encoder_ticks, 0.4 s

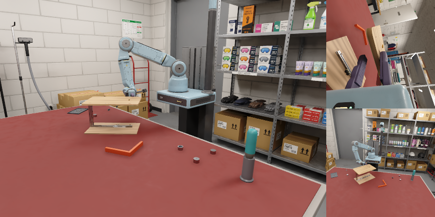R joints 40 62 13 128 58 93 -126, 467 -4 178, 47 88 0, 0 0 100, 30. Torso joints 588. Base. Camera 1220 1088 450, -66 -71 -26, -73 68 1
2502,2753,2194,3504,2708,3108,611,30,588,0,0,2048

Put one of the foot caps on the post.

2551,2733,2179,3509,2645,3121,630,36,588,0,0,2048
